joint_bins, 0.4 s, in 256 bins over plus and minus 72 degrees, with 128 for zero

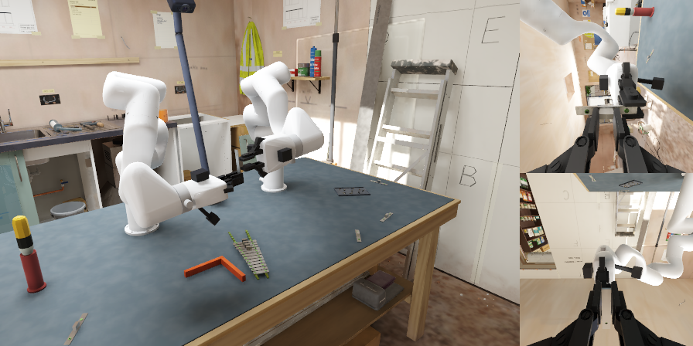R joints 17 23 -37 120 88 116 -140, 520 -202 291, 0 100 9, -100 0 0, 12. L joints 74 28 -53 105 116 78 149, 527 -155 334, -1 -99 -10, 2 10 -99, 20. Camera 1304 -710 613, -75 58 -31, 61 79 -2

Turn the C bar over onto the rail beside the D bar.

128 128 128 128 128 128 128 70 128 128 128 128 128 128 128 25
